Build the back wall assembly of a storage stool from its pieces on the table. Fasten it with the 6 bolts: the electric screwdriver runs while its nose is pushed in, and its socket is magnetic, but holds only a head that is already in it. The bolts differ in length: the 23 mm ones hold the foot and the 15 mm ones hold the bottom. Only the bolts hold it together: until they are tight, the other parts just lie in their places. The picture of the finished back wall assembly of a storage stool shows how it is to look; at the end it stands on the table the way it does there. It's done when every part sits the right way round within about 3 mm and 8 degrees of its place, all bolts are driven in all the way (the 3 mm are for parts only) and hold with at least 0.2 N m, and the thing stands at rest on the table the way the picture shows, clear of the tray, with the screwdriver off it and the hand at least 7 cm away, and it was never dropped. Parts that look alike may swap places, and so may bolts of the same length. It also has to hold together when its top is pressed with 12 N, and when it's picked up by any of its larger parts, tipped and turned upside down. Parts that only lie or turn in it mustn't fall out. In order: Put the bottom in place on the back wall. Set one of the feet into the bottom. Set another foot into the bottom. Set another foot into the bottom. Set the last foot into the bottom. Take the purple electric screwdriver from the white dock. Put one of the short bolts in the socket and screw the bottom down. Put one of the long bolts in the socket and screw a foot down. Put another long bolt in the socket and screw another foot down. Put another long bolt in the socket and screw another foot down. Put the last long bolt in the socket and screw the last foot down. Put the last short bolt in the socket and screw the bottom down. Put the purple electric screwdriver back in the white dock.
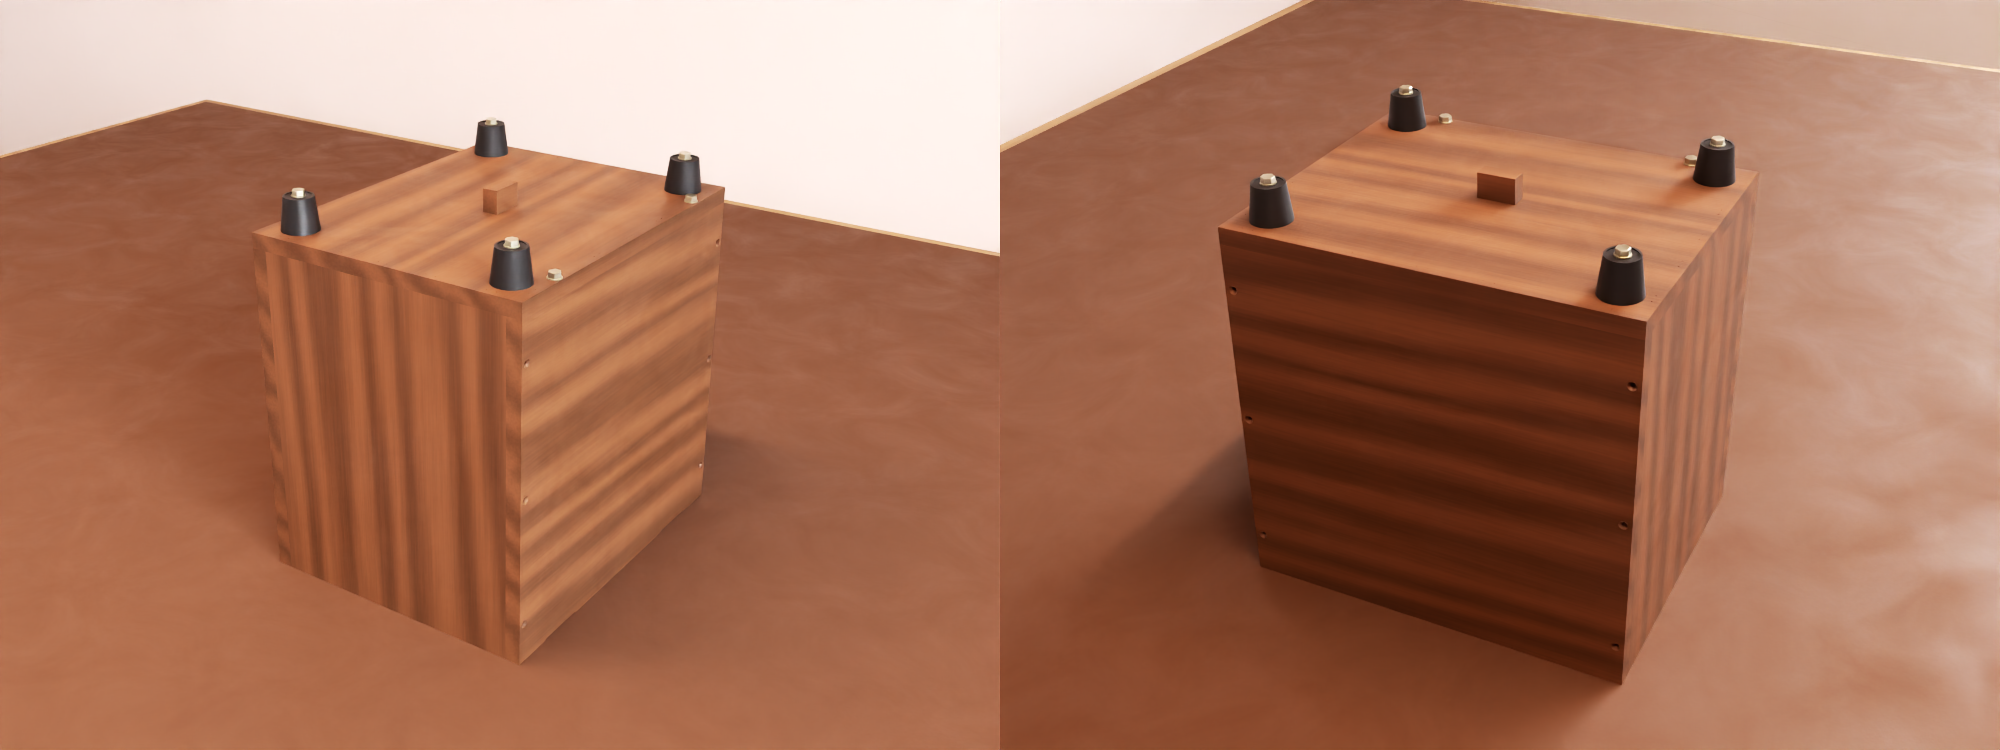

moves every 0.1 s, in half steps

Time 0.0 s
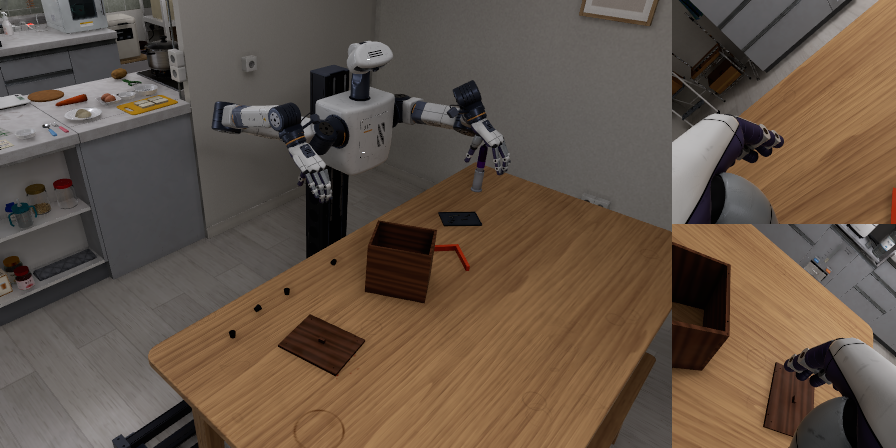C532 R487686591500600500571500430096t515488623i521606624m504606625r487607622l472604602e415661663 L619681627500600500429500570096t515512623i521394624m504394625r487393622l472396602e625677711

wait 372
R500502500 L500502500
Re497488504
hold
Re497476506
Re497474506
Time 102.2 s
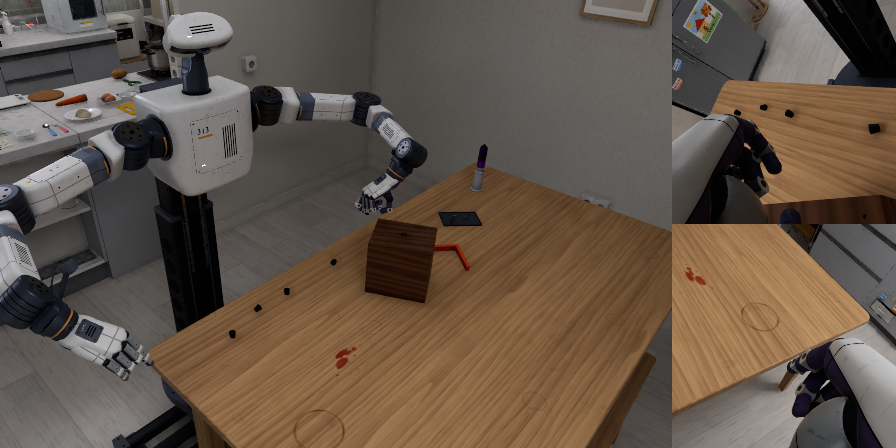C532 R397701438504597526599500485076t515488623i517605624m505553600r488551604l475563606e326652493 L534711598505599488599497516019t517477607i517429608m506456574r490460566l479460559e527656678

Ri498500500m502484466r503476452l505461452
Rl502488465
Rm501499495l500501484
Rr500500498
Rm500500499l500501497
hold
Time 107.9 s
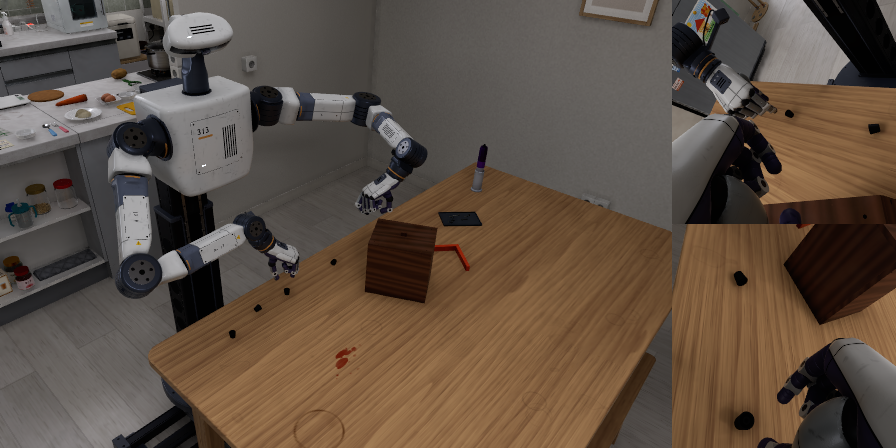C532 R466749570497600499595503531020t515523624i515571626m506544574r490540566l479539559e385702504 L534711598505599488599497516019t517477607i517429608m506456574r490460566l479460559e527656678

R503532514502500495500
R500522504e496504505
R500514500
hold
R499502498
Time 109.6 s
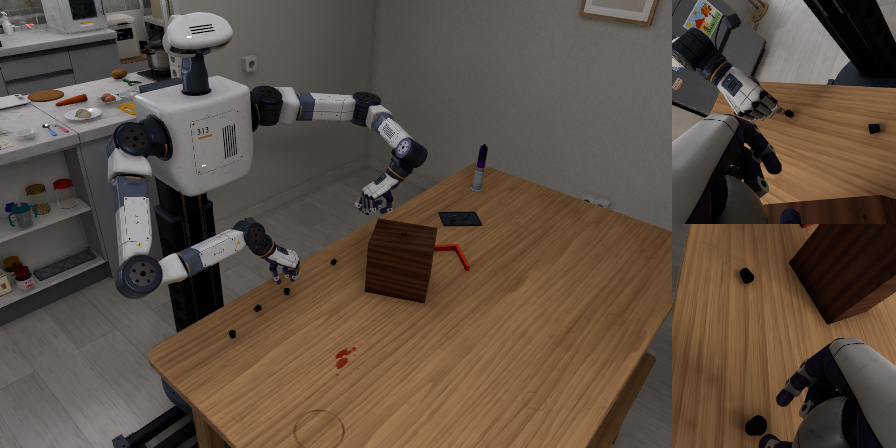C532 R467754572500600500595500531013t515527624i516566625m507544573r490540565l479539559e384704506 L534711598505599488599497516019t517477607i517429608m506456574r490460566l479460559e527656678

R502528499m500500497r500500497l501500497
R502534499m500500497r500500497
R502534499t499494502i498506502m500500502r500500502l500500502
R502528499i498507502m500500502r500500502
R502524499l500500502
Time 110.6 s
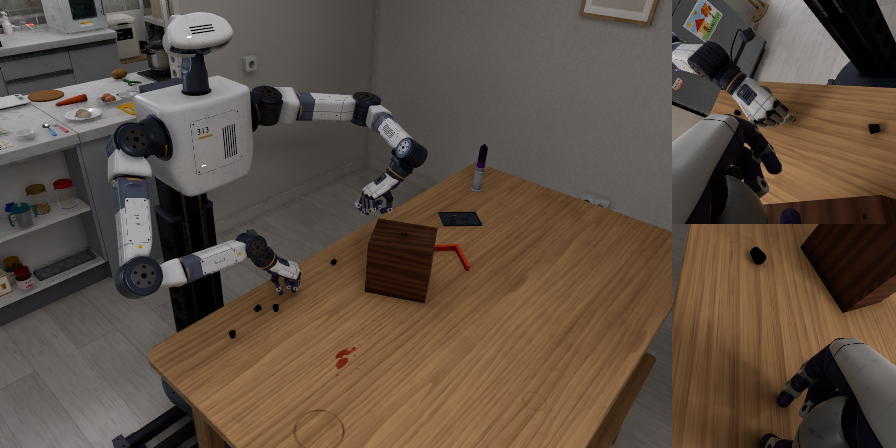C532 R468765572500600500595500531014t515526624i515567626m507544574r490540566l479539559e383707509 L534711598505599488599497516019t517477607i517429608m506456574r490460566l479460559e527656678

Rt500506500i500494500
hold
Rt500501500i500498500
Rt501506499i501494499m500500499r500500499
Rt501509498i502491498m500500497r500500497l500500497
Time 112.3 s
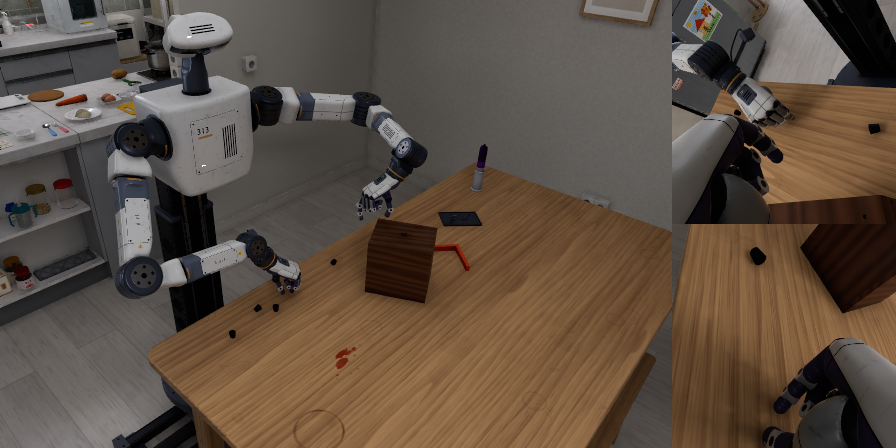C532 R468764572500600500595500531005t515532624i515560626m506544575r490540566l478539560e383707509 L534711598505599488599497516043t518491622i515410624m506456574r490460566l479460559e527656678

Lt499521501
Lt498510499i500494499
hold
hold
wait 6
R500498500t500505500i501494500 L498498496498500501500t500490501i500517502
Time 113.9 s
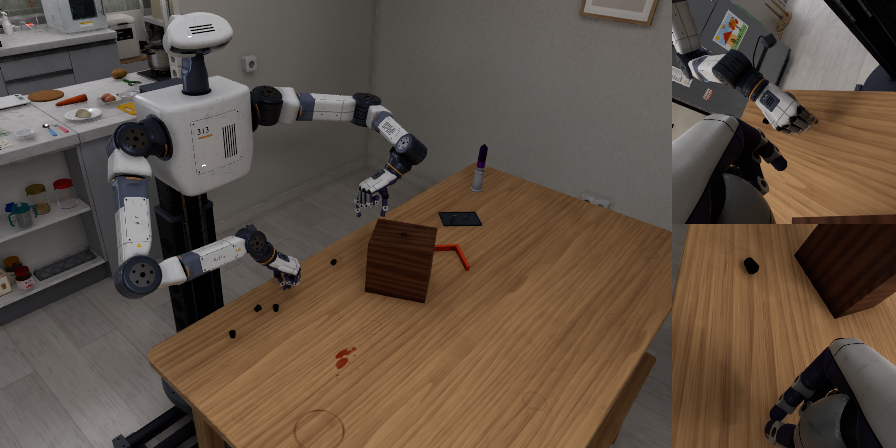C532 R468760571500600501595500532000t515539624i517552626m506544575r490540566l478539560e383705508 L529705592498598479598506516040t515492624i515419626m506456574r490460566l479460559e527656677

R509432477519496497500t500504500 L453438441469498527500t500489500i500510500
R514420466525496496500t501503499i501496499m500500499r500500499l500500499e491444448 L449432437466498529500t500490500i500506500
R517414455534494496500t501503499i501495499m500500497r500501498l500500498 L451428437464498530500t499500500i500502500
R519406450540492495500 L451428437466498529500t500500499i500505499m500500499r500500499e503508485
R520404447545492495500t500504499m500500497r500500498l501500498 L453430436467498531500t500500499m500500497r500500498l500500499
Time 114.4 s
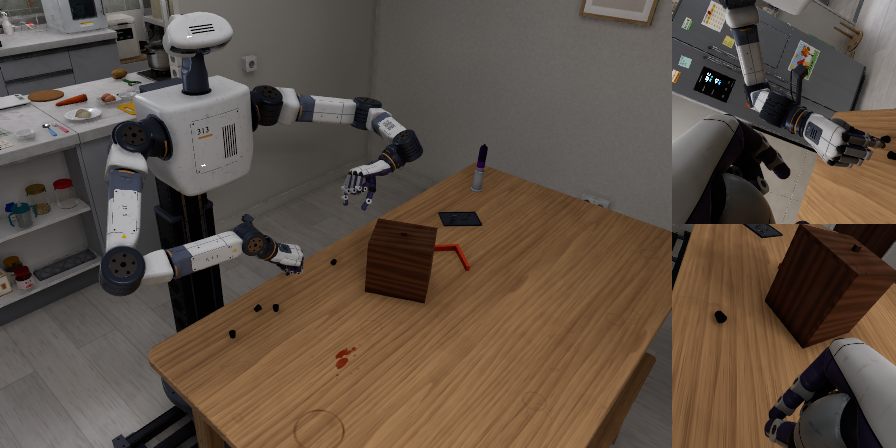C532 R471738563503596528593487535000t515540625i517551626m506544572r490541564l478539558e380691495 L515686574474583450593536512025t515483624i515430625m506456574r490460565l479460559e527659674

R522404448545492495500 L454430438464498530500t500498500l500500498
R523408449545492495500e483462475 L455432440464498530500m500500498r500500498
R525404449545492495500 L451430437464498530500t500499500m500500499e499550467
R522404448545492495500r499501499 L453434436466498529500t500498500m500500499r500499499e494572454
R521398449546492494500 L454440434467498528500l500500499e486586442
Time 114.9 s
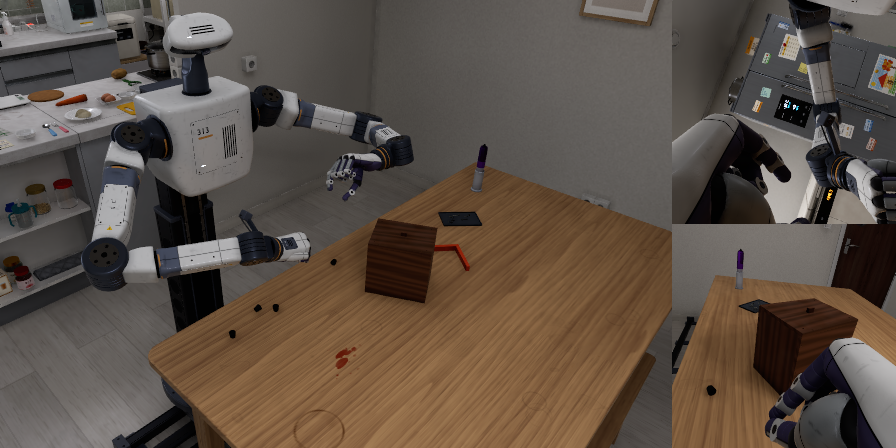C532 R477716552504582558590472534000t515540625i517551626m506544570r490540563l479539557e376682490 L504670559459559431582558500022t515481624i515432625m506456571r490460563l479460557e528668667

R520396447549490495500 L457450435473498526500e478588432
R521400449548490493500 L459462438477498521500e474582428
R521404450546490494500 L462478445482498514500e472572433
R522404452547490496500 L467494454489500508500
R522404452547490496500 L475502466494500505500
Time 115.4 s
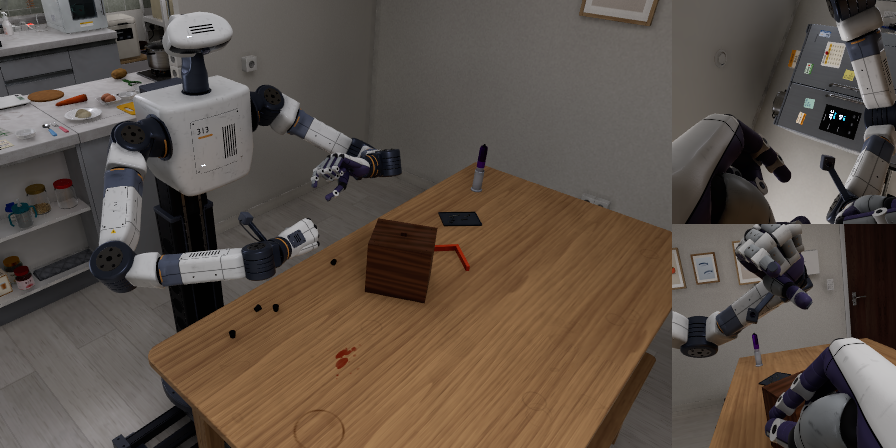C532 R482687539502549587585453524000t515540625i517551626m506544570r490541562l479539557e380685492 L493661543451538421572569489021t515479624i515432625m506456570r490459562l479460556e522686651

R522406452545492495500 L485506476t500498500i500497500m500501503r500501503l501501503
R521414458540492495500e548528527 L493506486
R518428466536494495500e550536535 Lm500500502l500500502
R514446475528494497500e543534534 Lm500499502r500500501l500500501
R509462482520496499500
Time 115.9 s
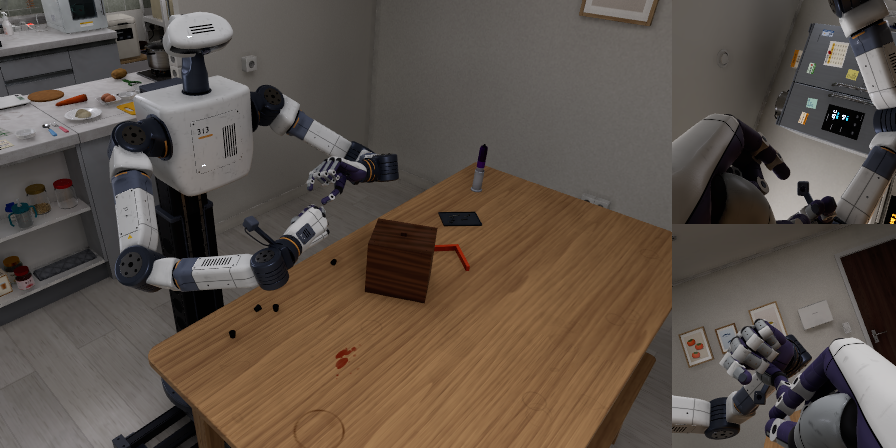C532 R487667530498521598582444514000t515540625i517551626m506544570r490541562l479539557e392691498 L492662541451537421571569489020t515478624i515429625m506456574r490460566l479461559e521688647

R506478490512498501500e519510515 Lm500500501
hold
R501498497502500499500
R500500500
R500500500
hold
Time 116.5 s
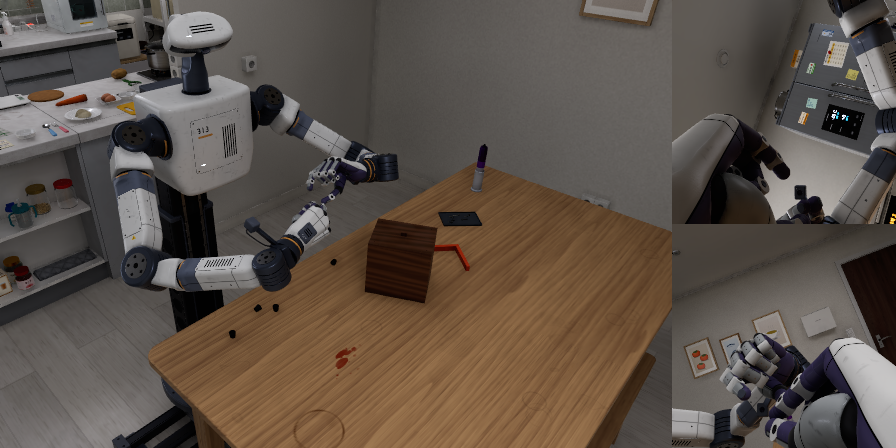C532 R487665529498517598581443512000t515540625i517551626m506544570r490541562l479539557e394693500 L492662541451537421571569489020t515478624i515429625m506457574r490460566l479461559e521688647

hold
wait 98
R498502501t500502499i500498499
R491506500496498500500t500495500i499506501m500500501r500500501l500500501
R479510499490496498500t500487500i498516501m500500503r500500502l500500502
R462516497484494495500t500484500i498519501m500500504
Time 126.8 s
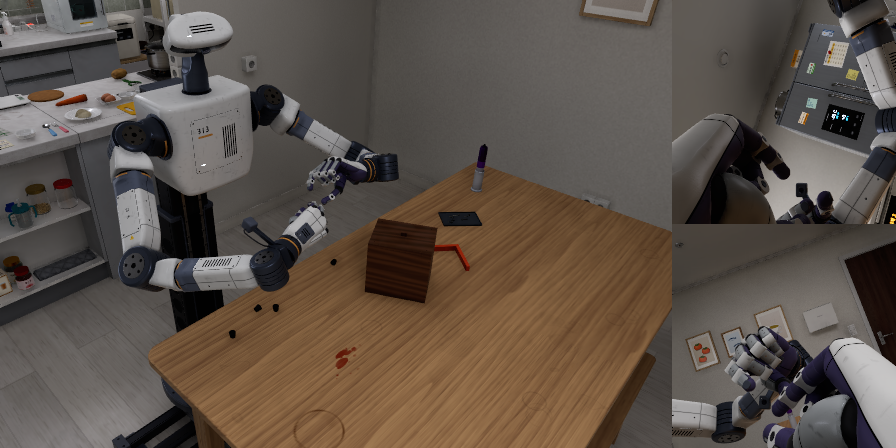C532 R485666529497520598581443514001t515535625i516558626m506544572r490541563l479539557e393692500 L492662541451537421571569489020t515478624i515429625m506457574r490460566l479461559e521688647

R445524495478492493500i499514499m500500502r500500502l500500502
R429532494470492491500i500506499m500500501
R418540493466490491500
R413544494463488490500r500499501
R414546495462486488500e433486481
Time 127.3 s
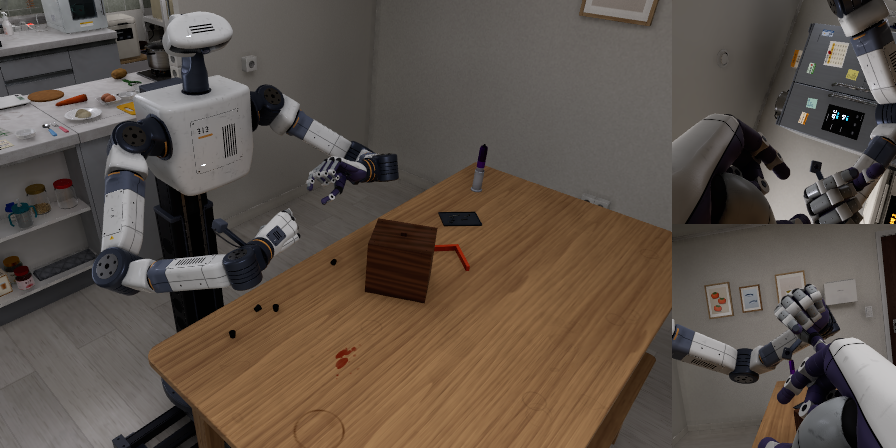C532 R468676528492544589575444535019t515523624i515571626m506544574r490541566l478539559e380691496 L492662541451537421571569489020t515478624i515429625m506457574r490460566l479461559e521688647

R419548495462486488500
R424554497463486490500 L500500500
R431562498463488490500
R441572499460488489500
R452580498460486489500
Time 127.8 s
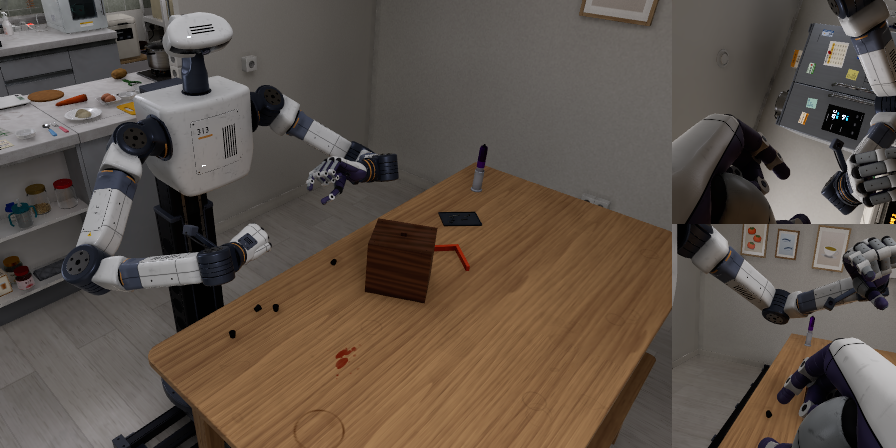C532 R448693526489574566564454562019t515523624i515571626m506544574r490540566l478539559e364689494 L492662541451537421571569489020t515478624i515429625m506457574r490460566l479461559e521688647

R462586500460486489500
R469592501463488490500e468498503
R474596502462488488500
R476596501460488489500
R475596504460486489500
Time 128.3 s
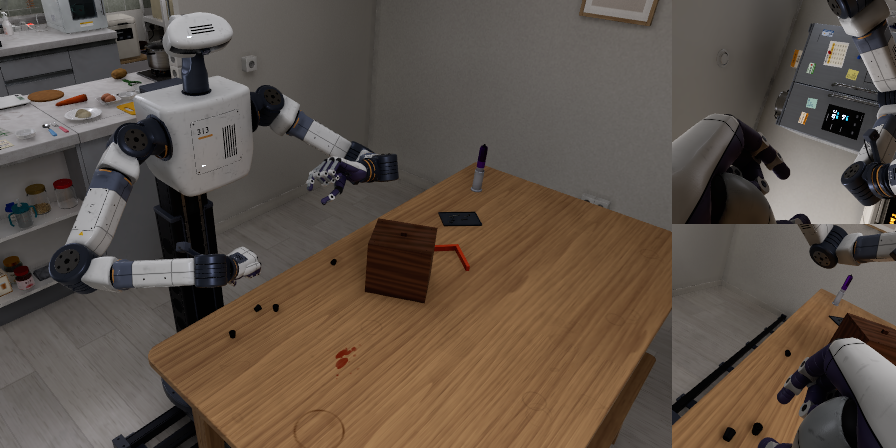C532 R441717525491592538553472580019t515523624i515571626m506544574r490540566l478539559e356689495 L492662541451537421571569489020t515478624i515429625m506457574r490460566l479461559e521688647

R474596502460488489500
R472598503463488490500
R474596502465488489500
R479592502468490490500
R483586502473492492500
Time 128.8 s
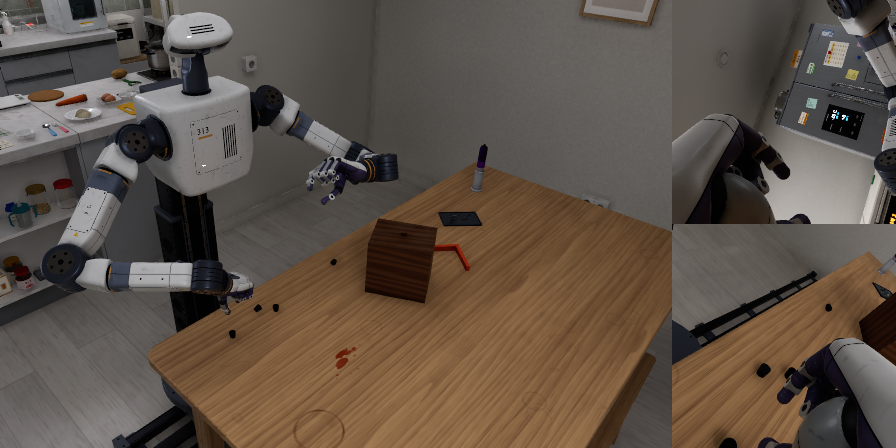C532 R435741525497600508543494590019t515523624i515571626m506544574r490540566l478539559e349692499 L492662541451537421571569489020t515478624i515429625m506457574r490460566l479461559e521688647

R488576502481494494500
R492562502487496498500
R496544500492498497500
R498528501
R498516501
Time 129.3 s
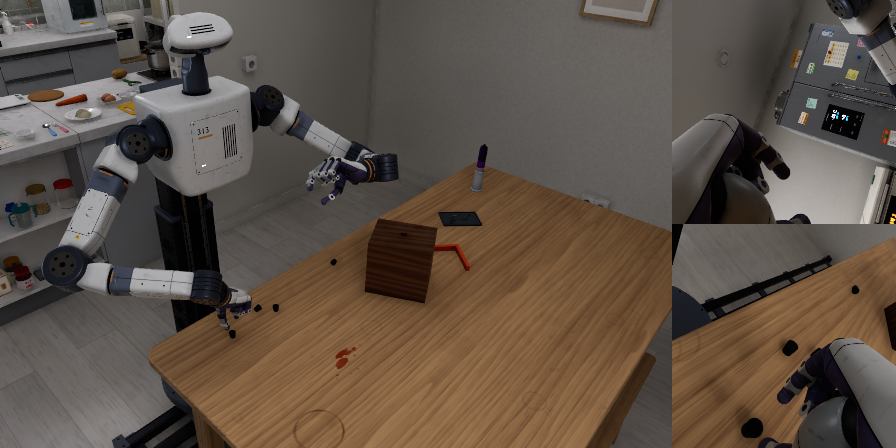C532 R434753524500600500540500592019t515523624i515571626m506544574r490540566l478539559e347695501 L492662541451537421571569489020t515478624i515429625m506457574r490460566l479461559e521688647

hold
hold
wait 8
R500502500t500503499i500497499
R500508500t501507499i501492499m500500498r500501498l501500498
R500516500t501509498i501491498m500500497r500500497
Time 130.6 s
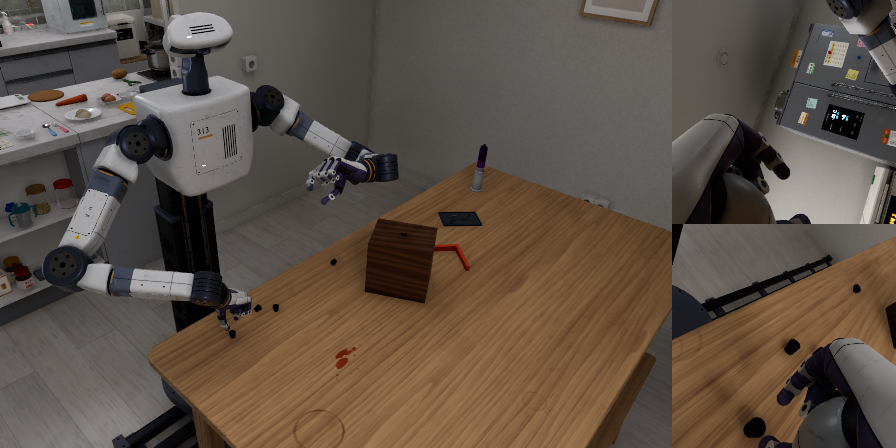C532 R433755525500600500540500592015t515526624i516567625m506544574r490540566l479539559e347695502 L492662541451537421571569489020t515478624i515429625m506457574r490460566l479461559e521688647

R498522501m500500497r500500497l501500497
R498528501t500505499i500496499m500500497r500500497
R500530500m500500497r500500497l501500498
R500528500t499494502i498506502m500499503r500500502l500500502
R498524501r500501504
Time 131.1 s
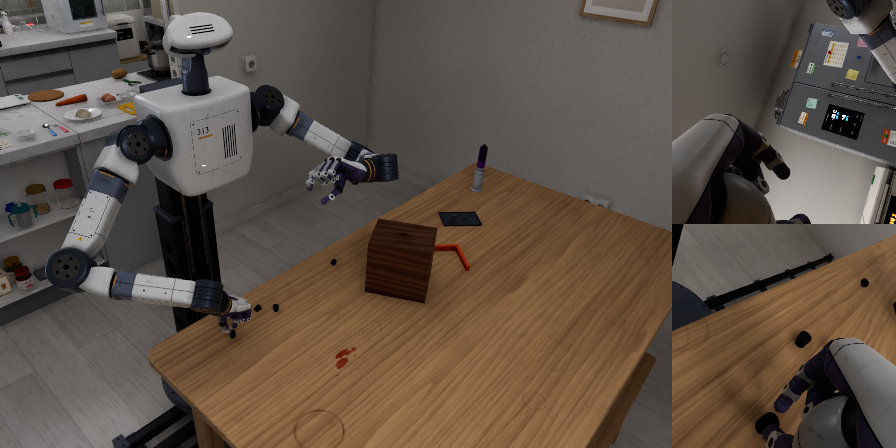C532 R433761525500600500540500592005t516532623i516562624m506543570r490540562l479539556e348697503 L492662541451537421571569489020t515478624i515429625m506457574r490460566l479461559e521688647

R498520501l500500503
R500512500i500502500m500501502r500500502l500500502
R502506499
hold
hold
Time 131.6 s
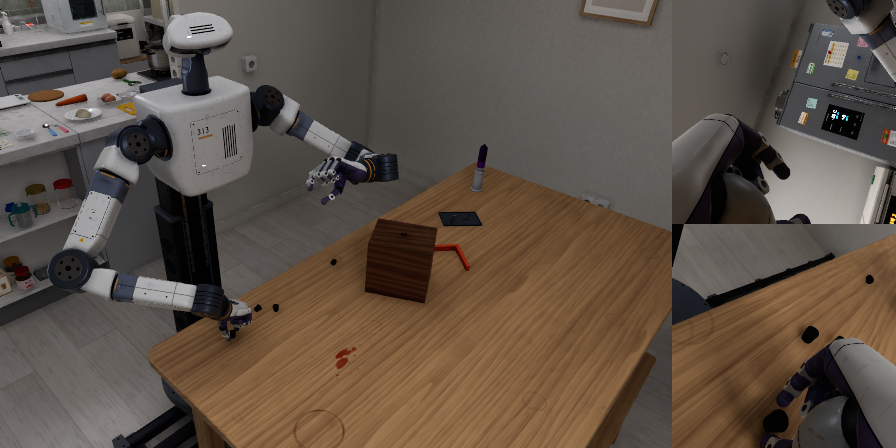C532 R433764525500600500540500592014t515526624i515568625m506544574r490540566l479539560e348699504 L492662541451537421571569489020t515478624i515429625m506457574r490460566l479461559e521688647

R500500500t500506500i500496500
hold
Ri500495500
Ri500498500
Rt501506498i501494498m500500498r500500498l500500499
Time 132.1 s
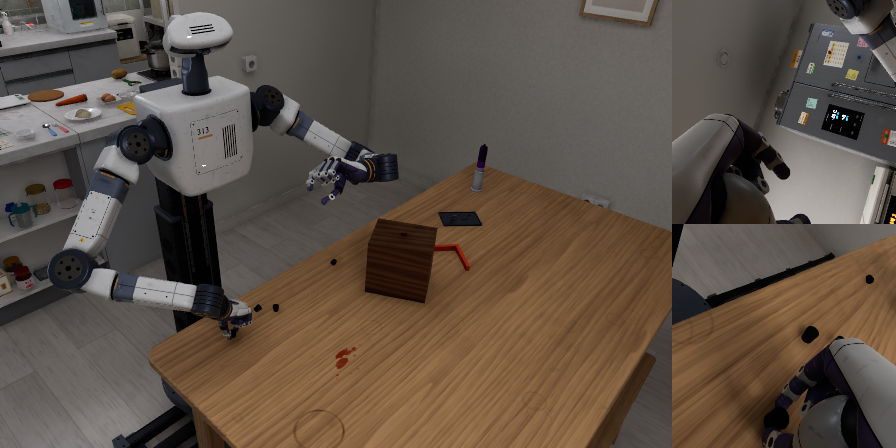C532 R433764525500600500540500592007t515532624i515563625m506544574r490540566l479539560e348699504 L492662541451537421571569489020t515478624i515429625m506457574r490460566l479461559e521688647

Rt501509498i501492498m500500497r500500497l501500497
Rm500500497r500500497
Rm500500497r500500497l501501497
Ri501492498m500500497r500500497
Rt500506498i501493498m500500497r500500497l500500498
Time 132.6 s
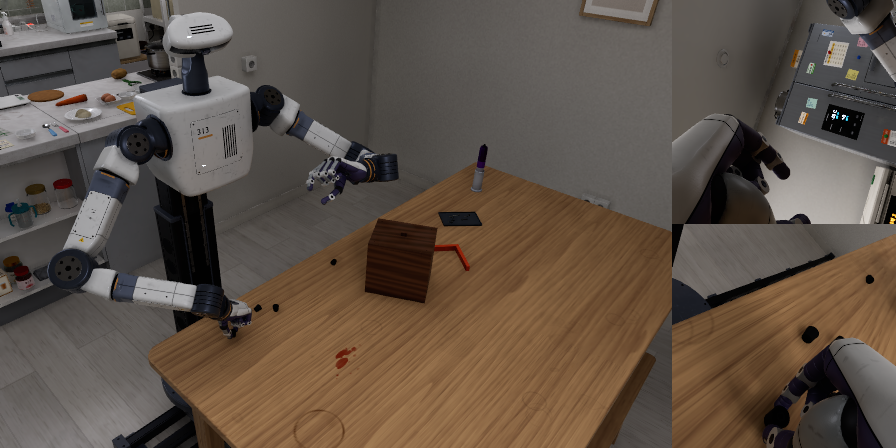C532 R433764525500600500540500592003t515534624i515561625m507544570r490540562l479540556e348699504 L492662541451537421571569489020t515478624i515429625m506457574r490460566l479461559e521688647

Rt500505499i501495499m500500497r500500497l500500498
Rt500504499i501496499m500500497r500501498l500500498
Rt500503499i500497499l500501499
Rt500502499i500498499m499500500r499501500l500500501
Rm500500502r500501502
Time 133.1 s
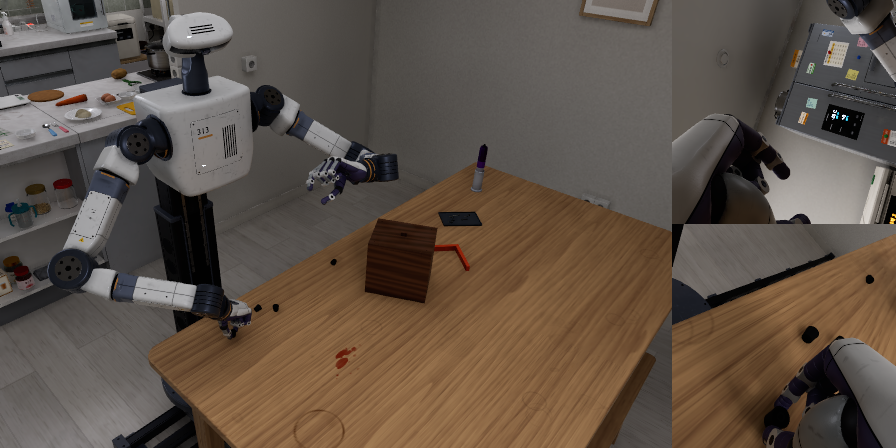C532 R433764525500600500540500592005t515533624i515562625m506544567r490541559l479540554e348699504 L492662541451537421571569489020t515478624i515429625m506457574r490460566l479461559e521688647

Rm500500503r500500502l500499502
Rt501506499i501495499m500500501
Rt501507498i501493498m500500498r500501498l500501499
Rt501506499i501494499m500500497r500501497l501501498
R500496500t500504499i500495499 L502498504
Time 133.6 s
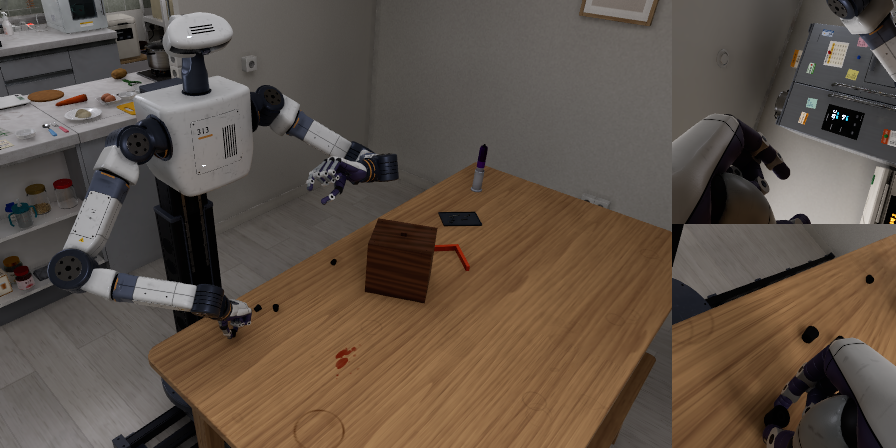C532 R433764525500600500540500592004t515534624i516561625m506544566r490542559l479541554e348699504 L492662541451537421571569489020t515478624i515429625m506457574r490460566l479461559e521688647

R498488501t500503499i500496499l500500499 L504496507
R498478501t500503499i500497499m500500501r500500501 L508494516
R501468502503500501500t500503499l500500501 L510492519
R510454502508502503500m500500502r500500502 L512490519e497502511
R519442501513504504500t500502499l501500502 L508492511
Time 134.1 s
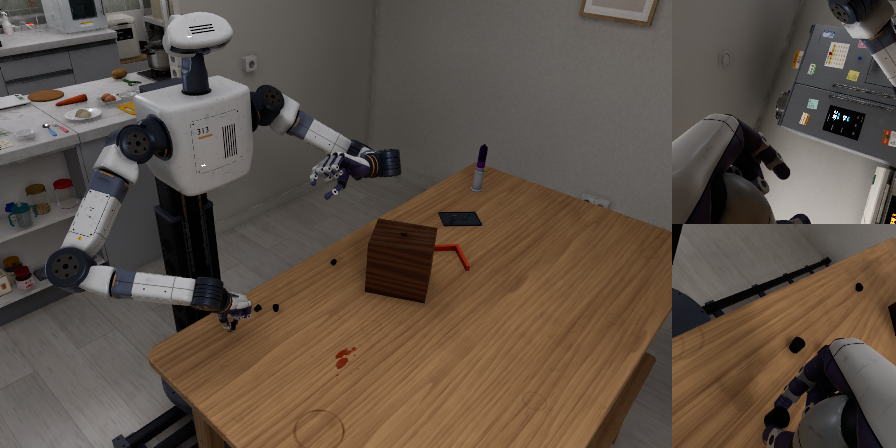C532 R434756525499600503541498591004t515533624i515562625m507544567r490542560l479541554e348697503 L494660545451537421571569489020t515478624i515429625m506457574r490460566l479461559e521688650

R530432500519506506500i500498499m500500502r500499501 L503500501e493512495
R538426503526508507500t500502500r500499501l500499501 L495506491
R546418501532512510500 L489510483
R552410500538512512500i500498500e554496483 L490510481
R556406500540512513500m500500501r500500501l500500501 L491508482499498498500
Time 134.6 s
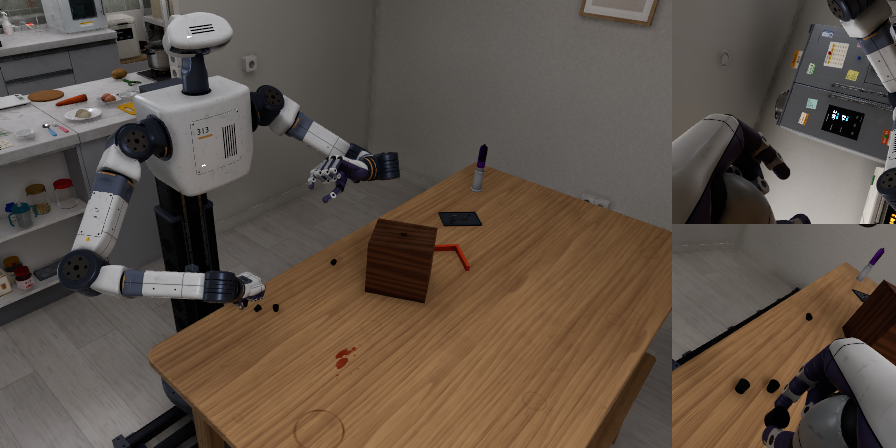C532 R444736526493596528549479584005t515533624i515562625m507544569r490541561l478540555e357696499 L492662542451537421571569489020t515478624i515429625m506457574r490460566l479461559e520690647

R558406499540512513500 L494504488
R559406501540514513500i500497499 L495502496
R559408501540514511500t500503499
R556410500540514511500
R554412499540512511500
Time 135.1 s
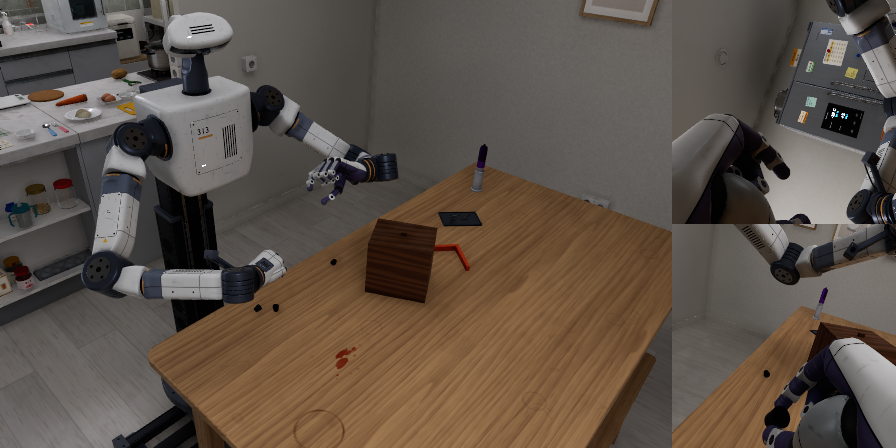C532 R458712528489579560561458567004t515533624i515562625m507544570r490541562l478540556e372696498 L492662541452537421572569489020t515478624i515429625m506457574r490460566l479461559e520690646

R553412497540512513500
R554412499540512513500e547492500
R555414501540514511500
R555414501540514511500
R555416501540514511500 L500500500
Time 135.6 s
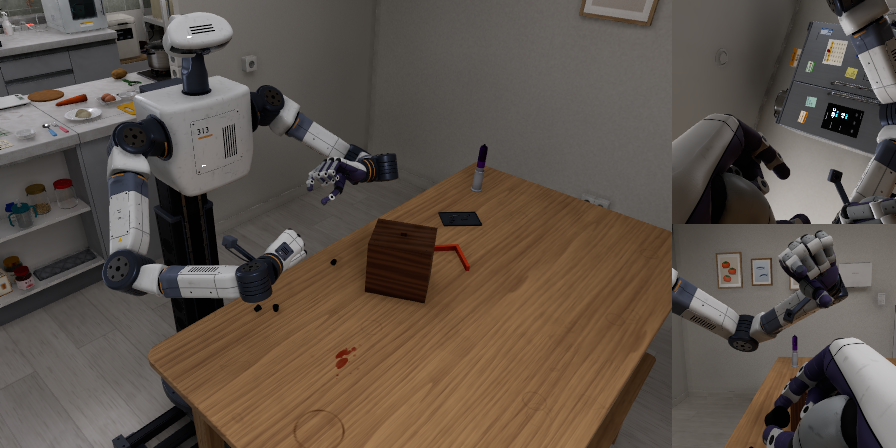C532 R472689528490553584572446543004t515533624i515562625m507544570r490541562l478540556e384694498 L492662541452537421572569489020t515478624i515429625m506457574r490460566l479461559e520690646

R555414501540514513500
R554416504540512511500
R549418504539512509500e531496508
R541430506531510508500
R533446503524510508500
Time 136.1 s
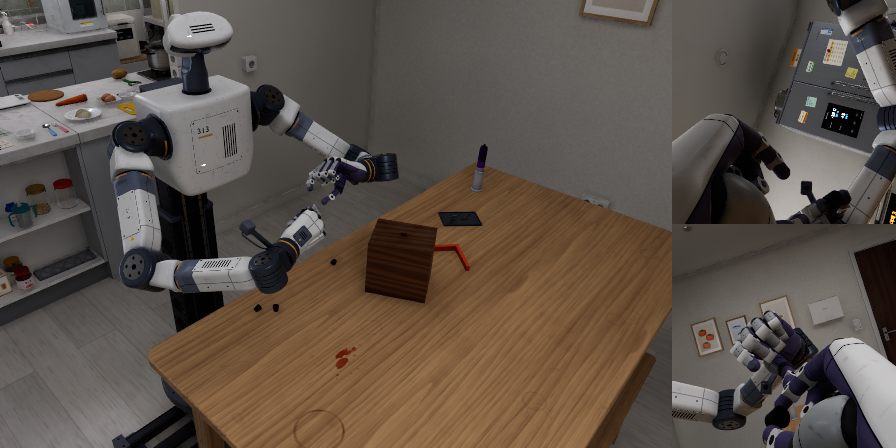C532 R484669530495524597580443518004t515533624i515562625m507544570r490541562l478540556e393694500 L492662541452537421572569489020t515478624i515429625m506457574r490460566l479461559e520690646

R523462501519508506500
R516478501513504502500
R507490501
hold
hold
hold
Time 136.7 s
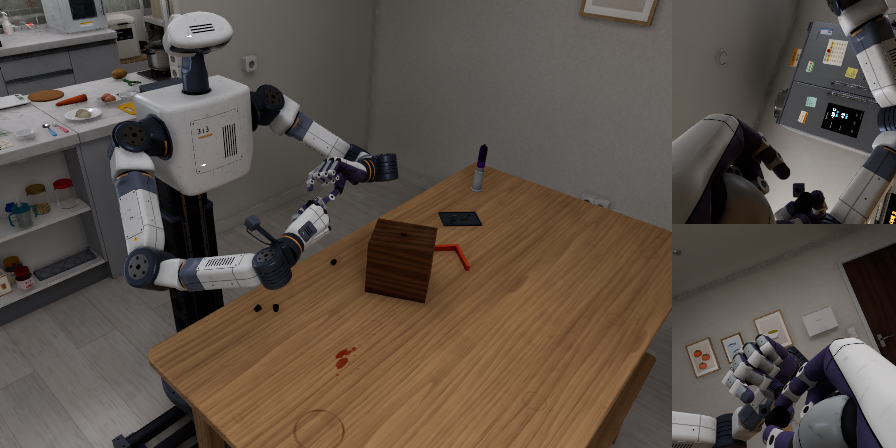C532 R487664530497517598581443512004t515533624i515562625m507544570r490541562l478540556e395694502 L492662541452537421572569489020t515478624i515429625m506457574r490460566l479461559e520690646

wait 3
L499500498t500497500i500503500
L497500495
L494502489t499500500i500499500
L492504484t500496500i500503500m500500499r500500499l500499499
L489506479t501492499i501507499m500500497r500500497l500500497
